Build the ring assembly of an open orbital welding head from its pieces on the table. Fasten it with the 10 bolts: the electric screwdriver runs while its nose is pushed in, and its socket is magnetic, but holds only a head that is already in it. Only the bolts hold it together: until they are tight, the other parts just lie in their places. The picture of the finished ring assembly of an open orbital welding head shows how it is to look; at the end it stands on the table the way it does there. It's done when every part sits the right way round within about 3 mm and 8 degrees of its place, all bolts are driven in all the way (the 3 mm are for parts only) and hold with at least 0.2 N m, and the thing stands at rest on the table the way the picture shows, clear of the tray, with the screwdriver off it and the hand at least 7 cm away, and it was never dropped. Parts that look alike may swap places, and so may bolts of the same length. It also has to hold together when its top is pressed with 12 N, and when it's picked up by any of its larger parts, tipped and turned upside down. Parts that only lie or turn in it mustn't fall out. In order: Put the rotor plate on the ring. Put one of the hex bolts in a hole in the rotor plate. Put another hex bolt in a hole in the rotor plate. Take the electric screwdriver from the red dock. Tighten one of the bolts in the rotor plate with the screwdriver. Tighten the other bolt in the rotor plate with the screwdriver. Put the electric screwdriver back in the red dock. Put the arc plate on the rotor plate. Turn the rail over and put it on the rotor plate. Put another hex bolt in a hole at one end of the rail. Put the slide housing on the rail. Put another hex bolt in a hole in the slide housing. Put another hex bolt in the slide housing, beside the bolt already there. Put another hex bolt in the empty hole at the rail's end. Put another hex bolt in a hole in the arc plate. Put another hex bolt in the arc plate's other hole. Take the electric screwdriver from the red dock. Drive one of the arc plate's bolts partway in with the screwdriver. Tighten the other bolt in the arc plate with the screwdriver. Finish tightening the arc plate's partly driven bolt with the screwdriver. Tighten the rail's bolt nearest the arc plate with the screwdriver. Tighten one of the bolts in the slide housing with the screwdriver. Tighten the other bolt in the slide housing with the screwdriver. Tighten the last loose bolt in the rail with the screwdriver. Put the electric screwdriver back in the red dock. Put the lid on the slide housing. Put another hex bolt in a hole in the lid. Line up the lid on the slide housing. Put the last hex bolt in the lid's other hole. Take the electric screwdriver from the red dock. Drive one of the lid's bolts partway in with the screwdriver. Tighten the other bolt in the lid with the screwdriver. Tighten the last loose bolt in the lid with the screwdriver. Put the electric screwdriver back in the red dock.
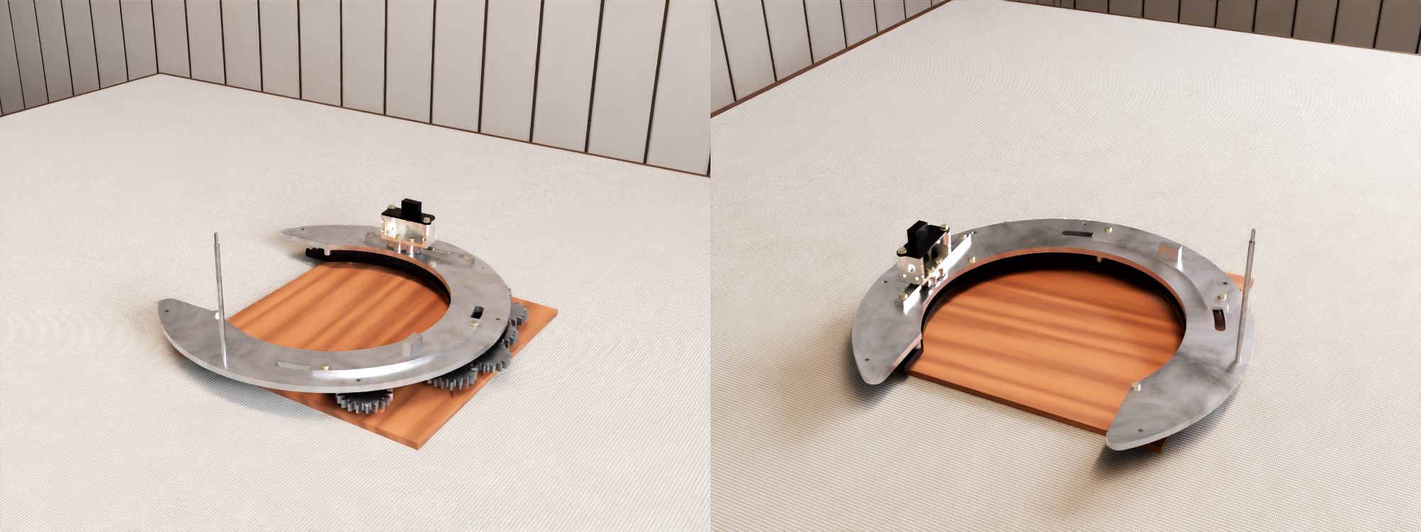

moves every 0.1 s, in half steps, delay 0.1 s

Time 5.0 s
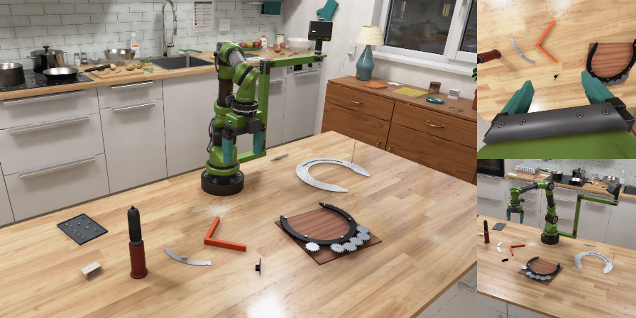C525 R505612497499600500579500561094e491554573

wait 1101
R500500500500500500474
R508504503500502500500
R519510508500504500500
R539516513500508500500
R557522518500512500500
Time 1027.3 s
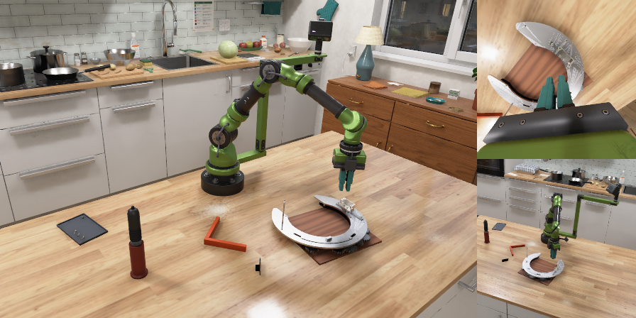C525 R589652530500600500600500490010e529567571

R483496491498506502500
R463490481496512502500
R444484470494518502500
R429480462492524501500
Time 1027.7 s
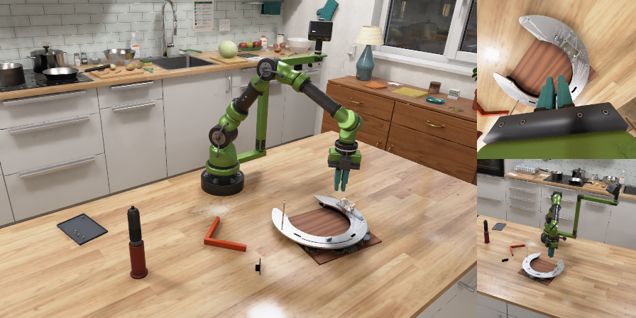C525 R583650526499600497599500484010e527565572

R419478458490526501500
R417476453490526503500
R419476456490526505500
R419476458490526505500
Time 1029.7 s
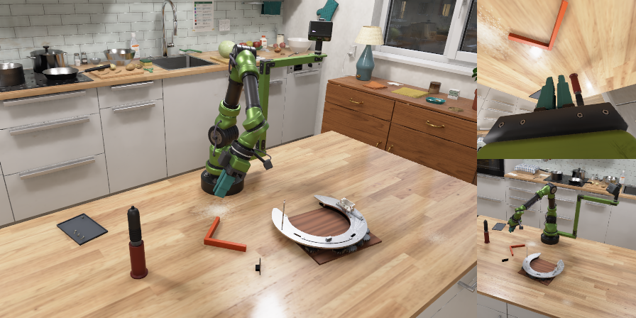C525 R486640494455589489524500403010e504556571

R409500509499532514500e516510479
R409500515499532514500
R410500519499532512500
R410502523501532512500
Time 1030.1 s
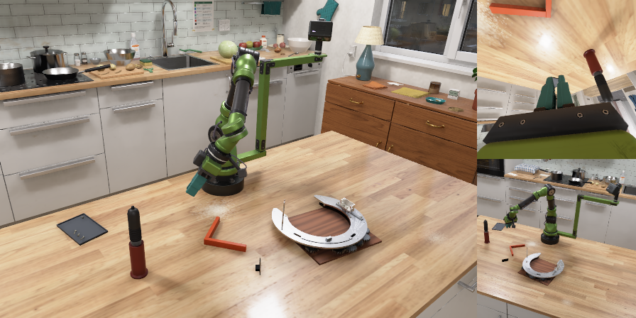C525 R465640497445583501499500400010e506558567

R412504525501532514500
R412506525501532514500
R412508525503530512500
R412514527503530510500
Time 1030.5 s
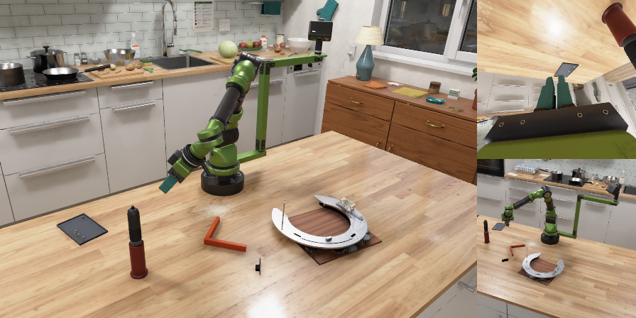C525 R445641503439578516474500403010e507561559

R411520529503528510500
R412524527505526510500
R412526523505526510500
R414530521503526510500
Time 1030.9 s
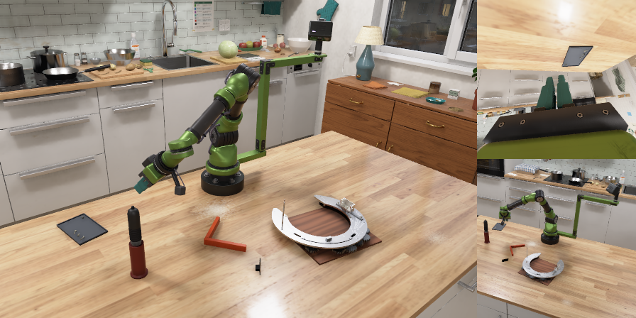C525 R425645509439572533453501411010e505568546

R416538524503524508500
R418542524506522506500
R418546522506522506500
R420548520506520506500
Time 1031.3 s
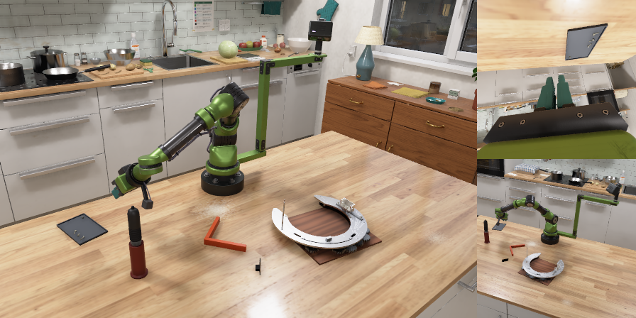C525 R407654515442567547437501422010e497579531

R420550520506520506500
R422552518504520506500
R427552516504518506500
R432546517504516504500
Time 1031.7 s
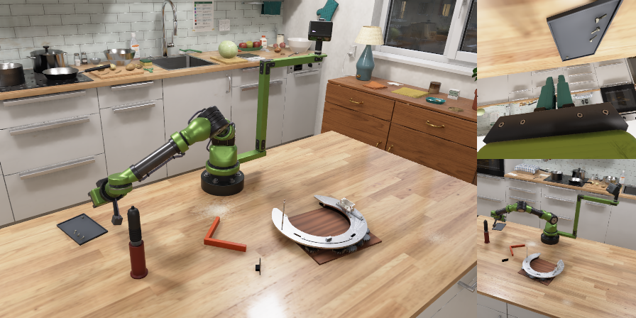C525 R389665520448562559425500433010e482594521

R441542515504514504500
R453536512504510504500
R463530511502508502500
R475522510
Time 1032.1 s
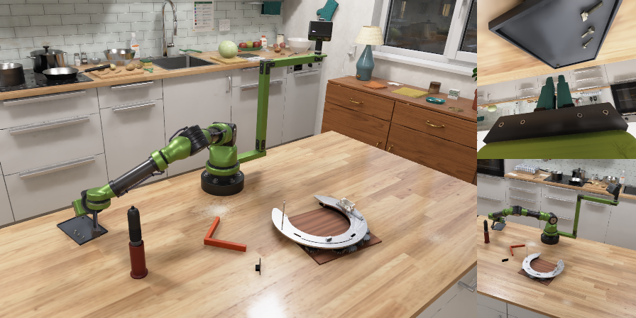C525 R377674523453558566419500441010e468608517

R487518507
R496510504500500502500
hold
R500500500
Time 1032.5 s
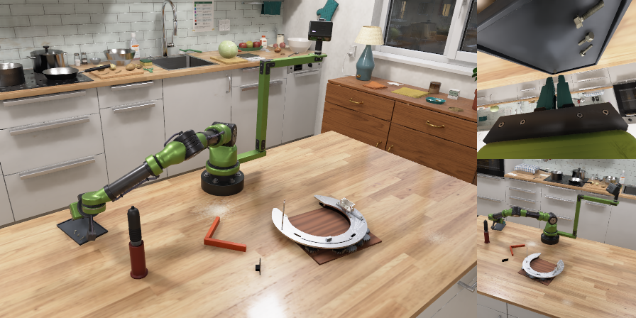C525 R374677524453558567418500443010e464612517

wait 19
R498504504500502500500
R496510506500504500500
R495514508500504500500
R496514506500504500500
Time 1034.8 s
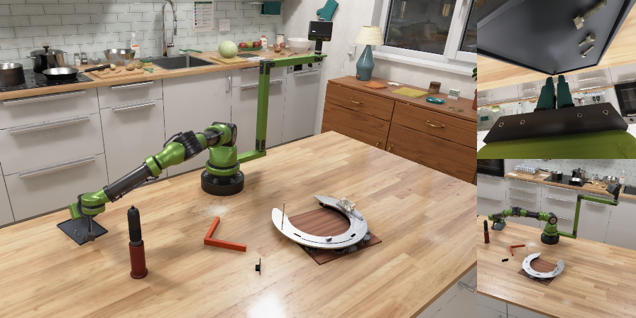C525 R374678525454558567417500444010e463613517

R496510506
R498508504500502500500
hold
hold
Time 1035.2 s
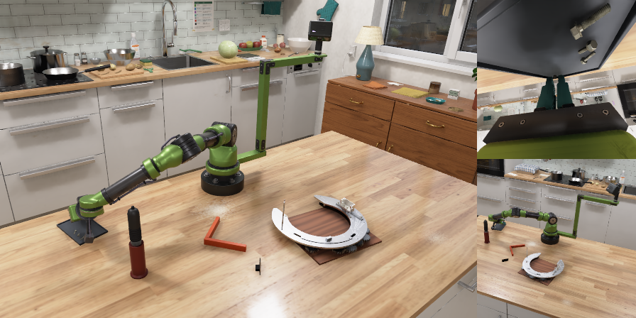C525 R373681526455558568416499446010e462615518

hold
R500502502500500498490
hold
hold
hold
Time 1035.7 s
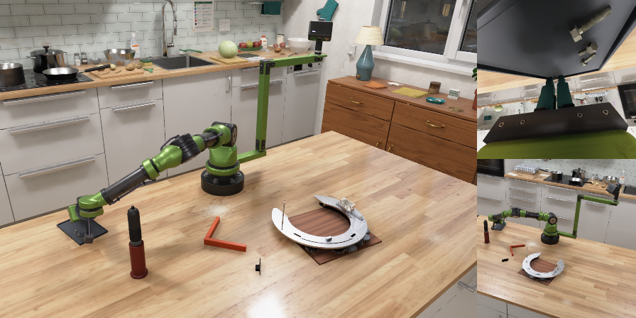C525 R373681526456558568416500446010e462615518

hold
hold
R502502500
hold
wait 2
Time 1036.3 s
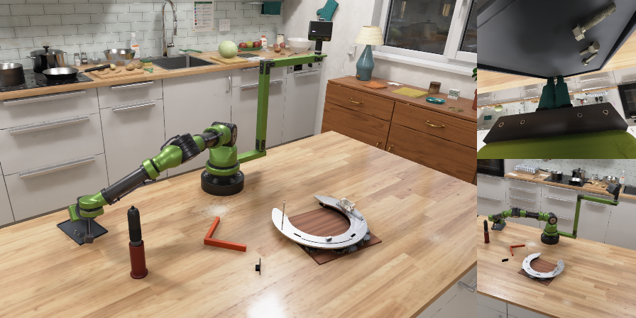C525 R373681526456558568416500446006e462615518

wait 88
R502496498
R505486492
R515474485498498500500
R535466483494492498500
R558462482492488493500
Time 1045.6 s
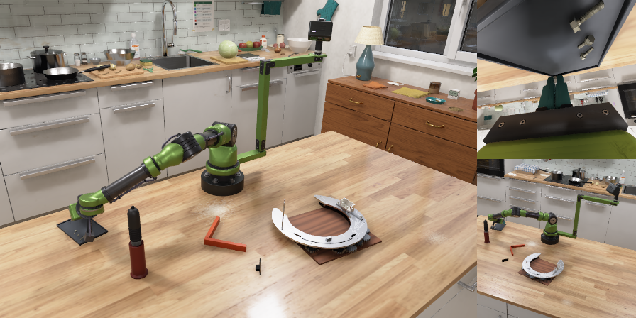C525 R375678525456559568416500445006e463613518

R576466480489484489500e567416515
R586470481487480487500
R590476481487478487500
R590480481487478487500
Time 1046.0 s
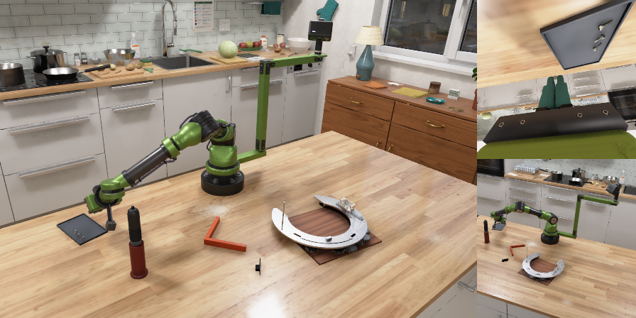C525 R390670520452567556424500435006e478595521

R590484479487480485500
R590486475487480485500
R588490473489480485500
R589494471491480485500
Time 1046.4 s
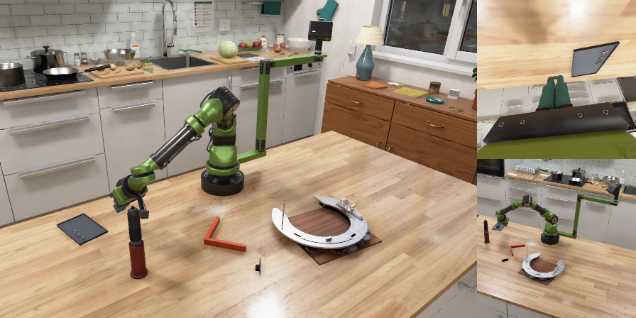C525 R411667515451578540436500423006e491580530

R587496467491480483500
R585498462491480483500
R587498461491480483500
R589500463491480483500
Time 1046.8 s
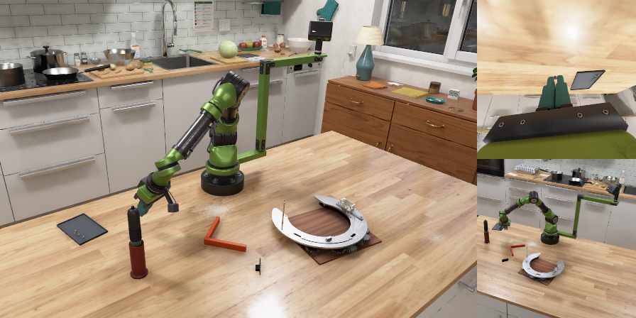C525 R430666508456586527449501414006e498572539

R589502463493478481500e504478530
R589502467493478481500
R587500471493480481500
R586500475495478482500
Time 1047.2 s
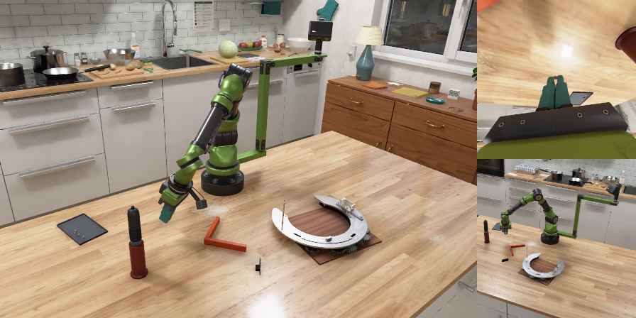C525 R450666499464592515465501406006e500567546

R588500477496476480500
R590500481496478478500
R591498485498478478500
R593498489500476480500
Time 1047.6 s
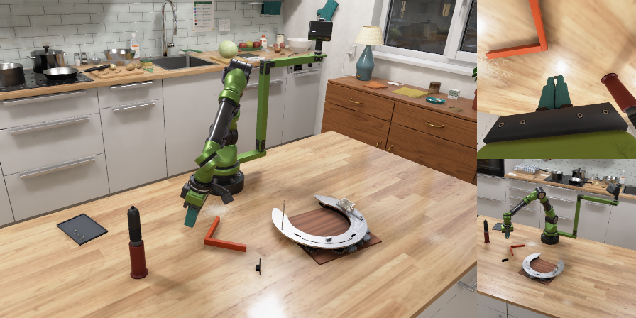C525 R469666494477597506481502402006e500564550

R595498493500476478500
R595500495500476478500
R592500497502476478500
R592500501502474478500
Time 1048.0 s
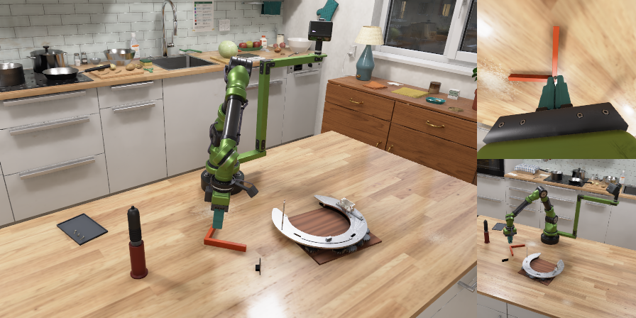C525 R490666492492600503500503400006e501563553

R592502503504476478500
R592504503504476478500
R592502503506476478500
R590502503508478481500
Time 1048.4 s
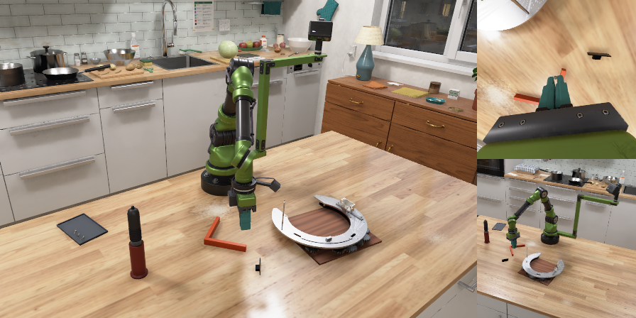C525 R511666492507600505520504402006e502563552

R592502501508478481500
R592502501508478481500
R590502501507478483500
R586506501507480485500
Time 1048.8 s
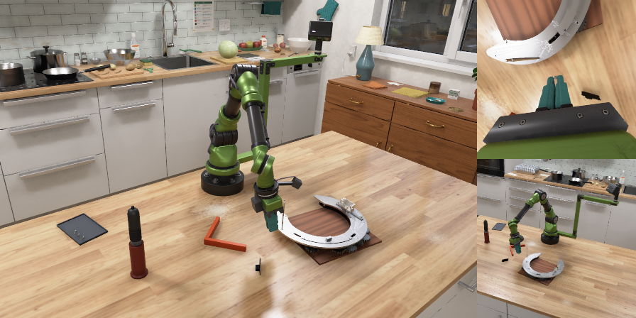C525 R532666492520597513538505407006e505567547

R574510502507484487500
R560514501505486488500
R544518501503490492500
R528518500502494496500
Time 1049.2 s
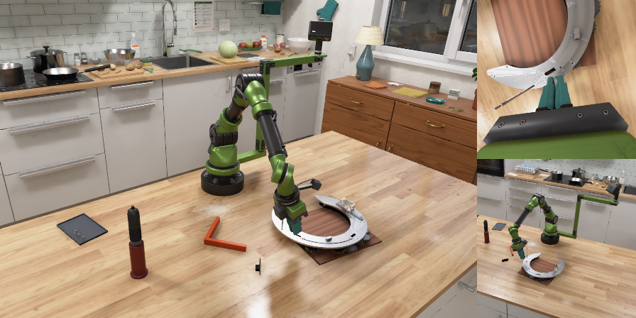C525 R548669493528594522550505414006e509573541

R512516499
R502514498
hold
hold
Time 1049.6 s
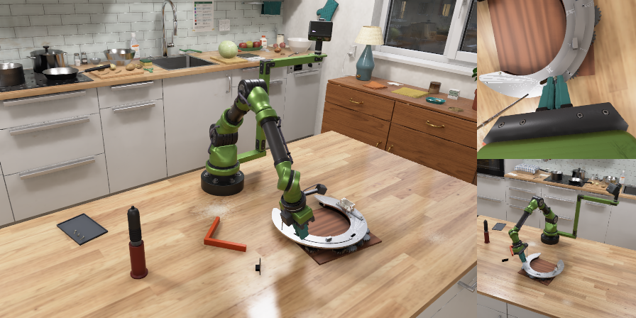C525 R552672492529593523553505415006e511576539

hold
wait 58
R500502500
R500504500
R502508500
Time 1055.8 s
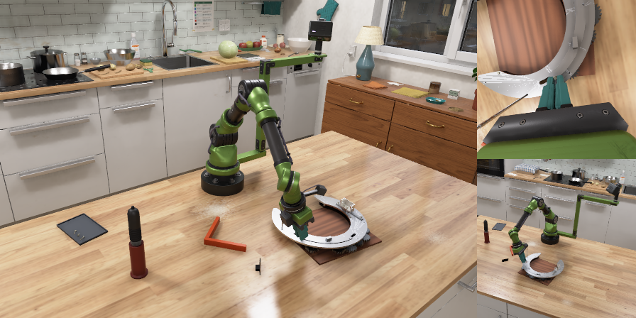C525 R552673492529593523553505415006e511576539

R502508500
R500506500
hold
R500502500
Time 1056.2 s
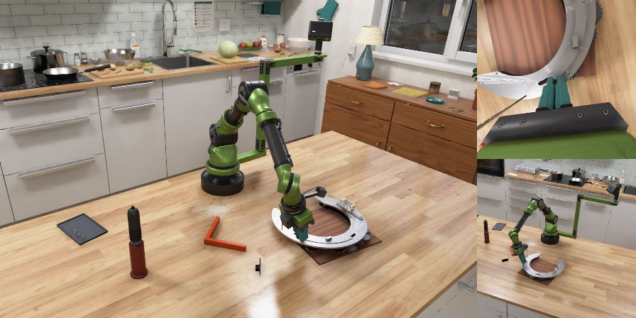C525 R552674492529593523553505415006e511576538

R502502502
hold
R500500502
R498500500
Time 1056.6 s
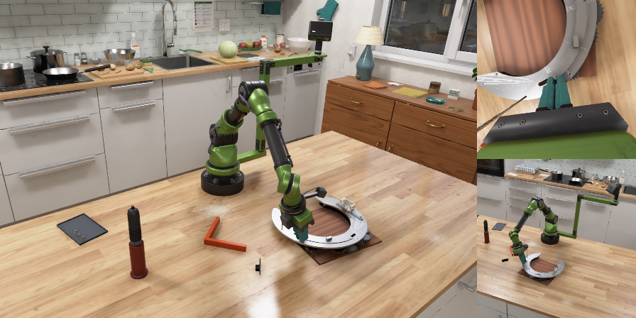C525 R552674493529593523553505415006e511576538

R498500498
hold
R500502498
hold
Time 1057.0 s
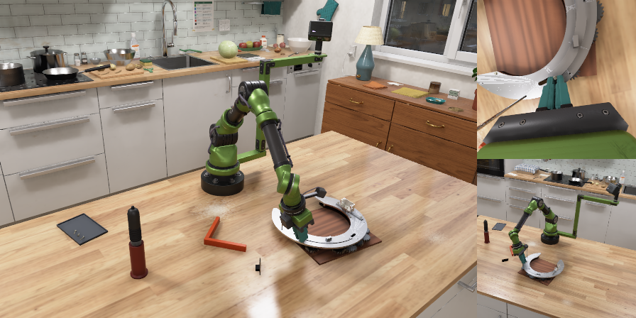C525 R552674493529593523553505415006e511576538

hold
hold
hold
R500502500
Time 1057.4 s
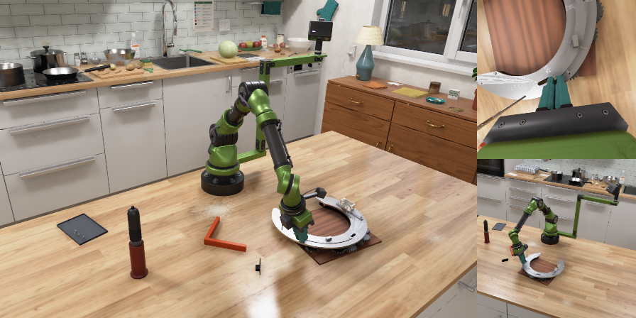C525 R552675492529593523553505415006e511577538

hold
hold
hold
hold
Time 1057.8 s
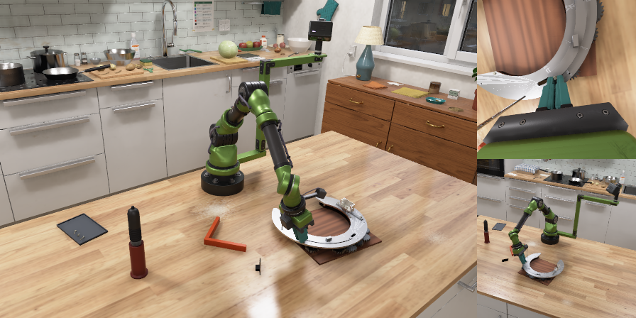C525 R552675492529593523553505415006e511577538

hold
hold
hold
hold
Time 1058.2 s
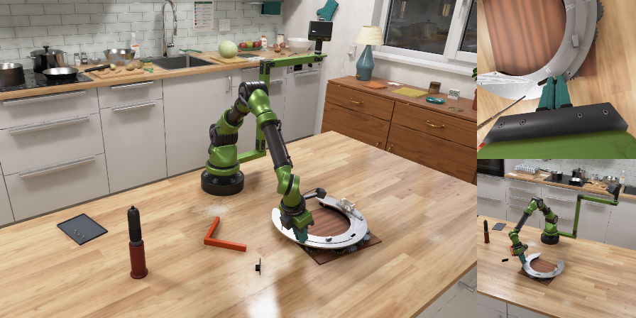C525 R552675492529593523553505415006e511577538

hold
hold
hold
hold
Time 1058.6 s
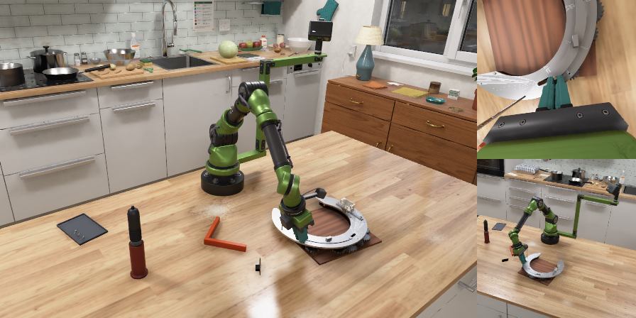C525 R552675492529593523553505415006e511577538

hold
hold
hold
hold
